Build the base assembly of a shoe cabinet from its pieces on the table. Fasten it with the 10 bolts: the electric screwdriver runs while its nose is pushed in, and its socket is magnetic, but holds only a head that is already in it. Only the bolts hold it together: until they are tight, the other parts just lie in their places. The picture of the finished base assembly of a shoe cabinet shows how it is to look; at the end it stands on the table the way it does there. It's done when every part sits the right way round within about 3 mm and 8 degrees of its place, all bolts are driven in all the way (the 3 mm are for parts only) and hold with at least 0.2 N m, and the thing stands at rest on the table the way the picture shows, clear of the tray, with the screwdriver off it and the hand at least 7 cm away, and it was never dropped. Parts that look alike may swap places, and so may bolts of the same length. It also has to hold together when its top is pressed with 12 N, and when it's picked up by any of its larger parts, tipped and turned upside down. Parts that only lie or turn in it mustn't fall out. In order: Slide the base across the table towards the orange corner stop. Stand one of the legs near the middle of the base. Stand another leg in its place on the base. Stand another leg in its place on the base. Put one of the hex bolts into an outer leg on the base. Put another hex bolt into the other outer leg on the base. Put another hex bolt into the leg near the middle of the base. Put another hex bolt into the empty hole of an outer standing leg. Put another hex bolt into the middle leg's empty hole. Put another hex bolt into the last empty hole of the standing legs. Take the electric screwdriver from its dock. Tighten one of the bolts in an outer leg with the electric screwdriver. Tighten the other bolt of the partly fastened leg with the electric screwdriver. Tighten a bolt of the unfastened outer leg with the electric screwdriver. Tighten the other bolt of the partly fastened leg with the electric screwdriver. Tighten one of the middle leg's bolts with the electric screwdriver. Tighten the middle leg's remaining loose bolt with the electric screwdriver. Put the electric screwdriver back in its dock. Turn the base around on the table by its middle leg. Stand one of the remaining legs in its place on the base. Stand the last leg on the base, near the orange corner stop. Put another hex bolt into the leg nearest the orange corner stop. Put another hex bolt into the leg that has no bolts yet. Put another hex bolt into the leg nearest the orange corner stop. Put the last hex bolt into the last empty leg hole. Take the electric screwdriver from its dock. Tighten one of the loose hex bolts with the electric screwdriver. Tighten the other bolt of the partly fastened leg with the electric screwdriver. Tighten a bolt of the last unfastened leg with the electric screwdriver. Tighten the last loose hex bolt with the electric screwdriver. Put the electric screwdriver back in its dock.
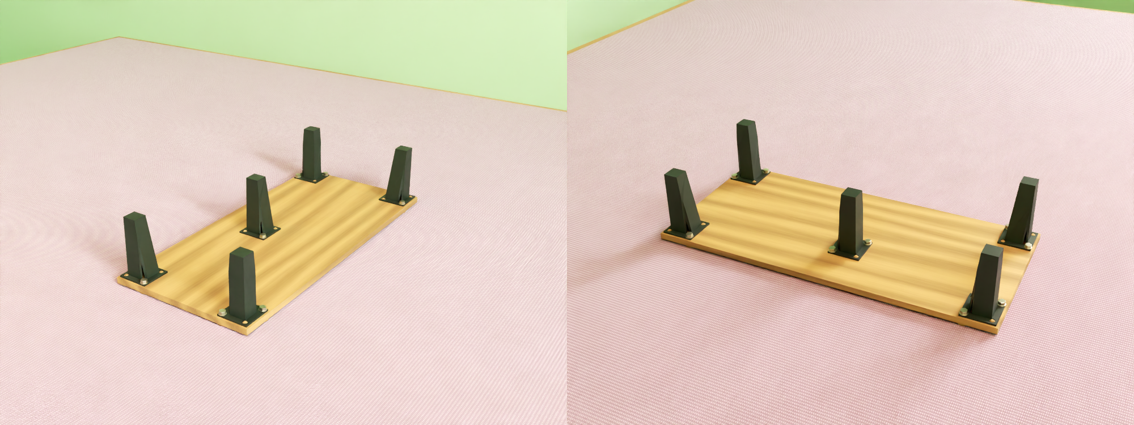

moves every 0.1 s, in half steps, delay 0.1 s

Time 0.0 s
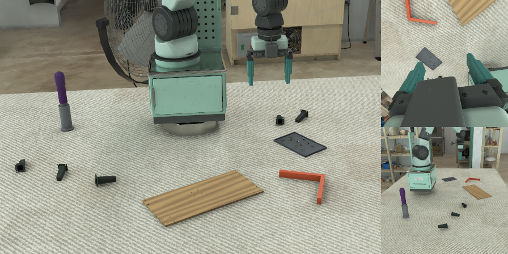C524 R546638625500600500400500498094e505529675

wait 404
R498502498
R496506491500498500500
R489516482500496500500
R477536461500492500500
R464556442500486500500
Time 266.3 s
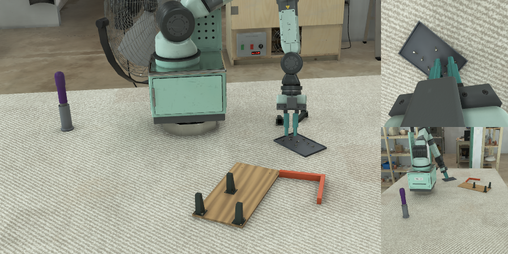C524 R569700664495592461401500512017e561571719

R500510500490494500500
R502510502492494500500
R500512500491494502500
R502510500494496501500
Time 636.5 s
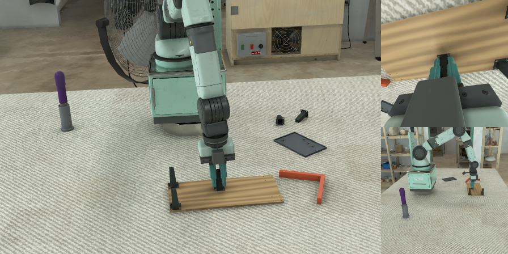C524 R507700593504600501400504495016e493568627

R515498507498524500500
R515500507498524500500
R519500510500524500500
R519500510500524500500
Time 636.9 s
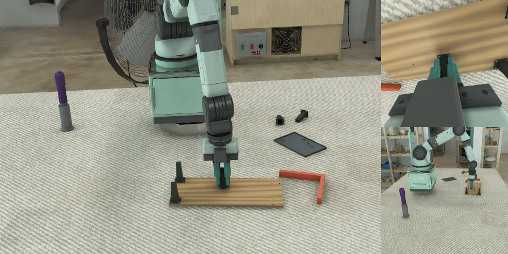C524 R510700595504600499401504512016e497568628

R519500510500524500500
R517500507500522500500
R519498510500522500500
R519498510500522500500
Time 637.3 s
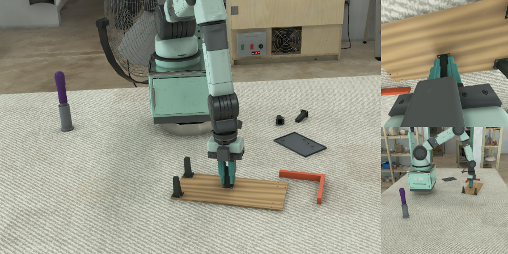C524 R514701597504600499404504529016e502568629

R521498510500524500500
R519498508500522500500
R521498508500522500500
R519500508500522500500
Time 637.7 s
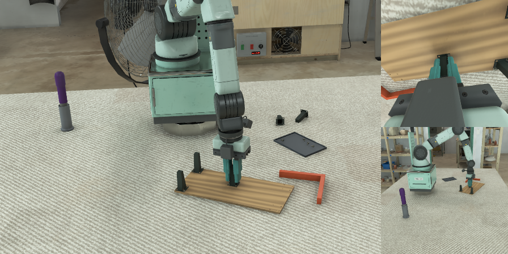C524 R518701599504600499410504543016e507567631

R521500510500524500500
R520500512500524500500
R524498513500522500500
R522498512500522502500
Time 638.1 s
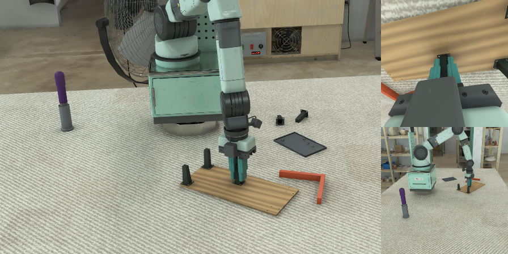C524 R522701601504600498419504558016e511567633

R522498512500522502500
R522498512500522500500
R522500510500522500500
R521500510500522500500
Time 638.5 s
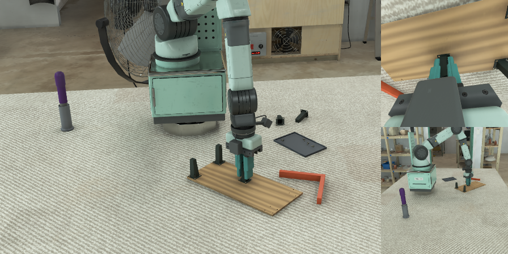C524 R527700603503600498429504571016e517567636

R522500512500522500500
R522500512500522500500
R522498514500520500500
R520498514500518500500
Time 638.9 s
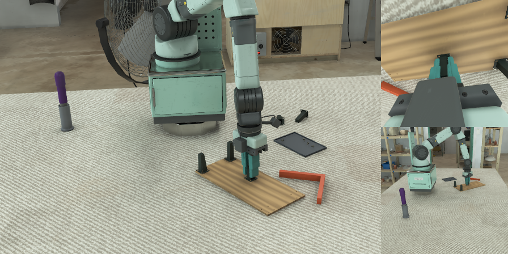C524 R531701605503600497441504581016e522567639

R516498511500514500500
R515498509500512500500
R509498506500510500500
R506498503500506500500
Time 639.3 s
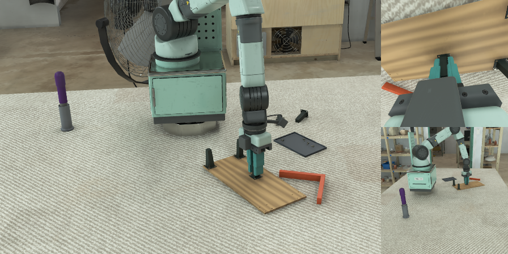C524 R535700608502600497451504587016e526567641

R504500503
R502500502500502500500
hold
R500498500
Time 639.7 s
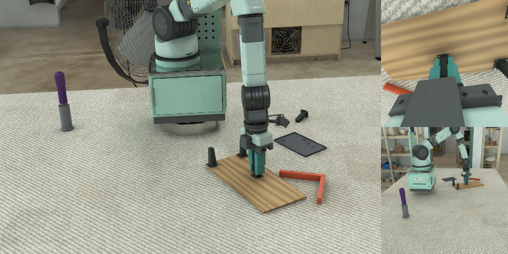C524 R536701608502600497453504588016e526567642

hold
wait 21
R502500500
R506500501
R507498503
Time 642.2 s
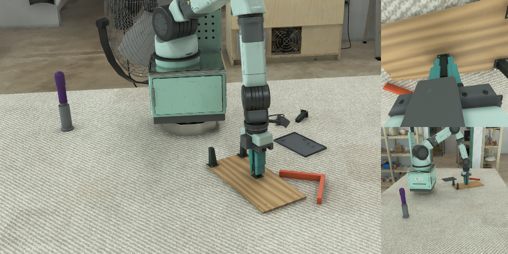C524 R536701608503600497454504589016e527567642

R507498503
R506498503
R504500501
hold
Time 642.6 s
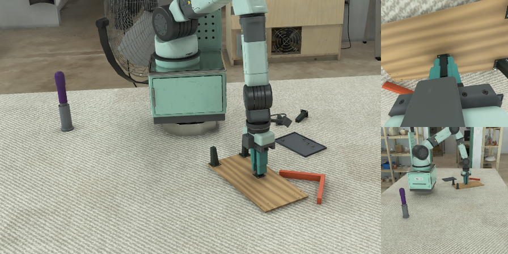C524 R537700609502600497454504589016e528567643

hold
hold
R500498500500498500522
hold
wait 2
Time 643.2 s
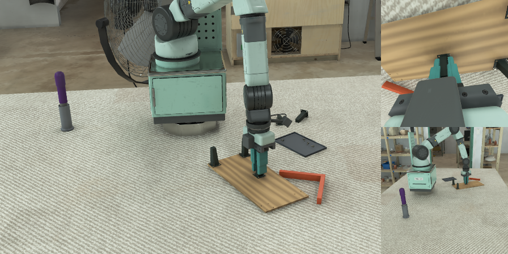C524 R537700609502600497453504588021e528567643

hold
hold
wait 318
R500494500
R500484500
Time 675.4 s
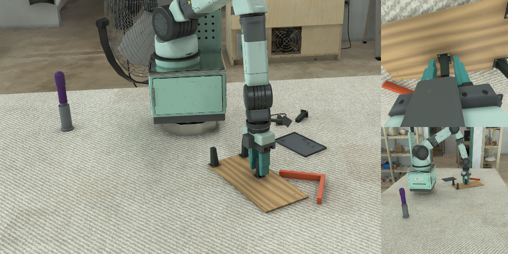C524 R537700609502600497453504588038e528567643

R500462500
R500436498
R506428501
R512444510499498496500
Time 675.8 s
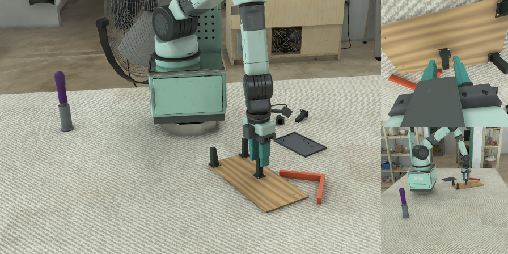C524 R537691609503600496453504588038e527561647

R529468530498492487500
R548488550496486477500
R562500571493482470506
R568500582492482466500
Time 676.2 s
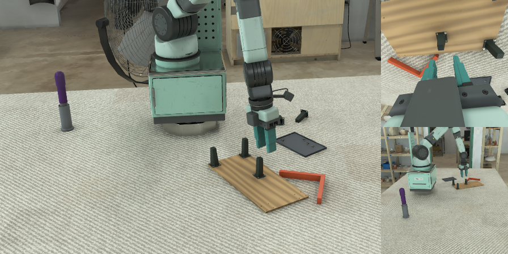C524 R545685616514599495448511585038e522553650

R569498588488482467500
R567496590484482468500
R564494593481484472500e460538452
R561494599478486478500
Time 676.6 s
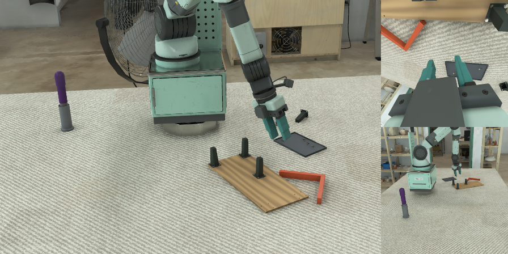C524 R558685634535593489442531575044e506555640

R552498601476486485500
R542500603472486495500
R533500604469488504500
R524498600467488512500
